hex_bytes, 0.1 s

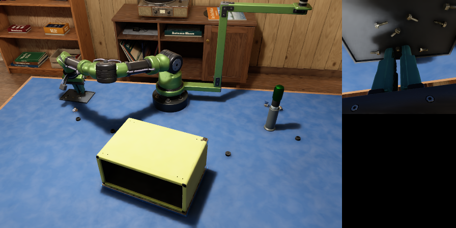R -466 793 1238, 4 94 34, -99 -1 12, 11. Camera 814, -1 61 79, 100 1 0

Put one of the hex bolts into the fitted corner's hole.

800800800800800800ECC
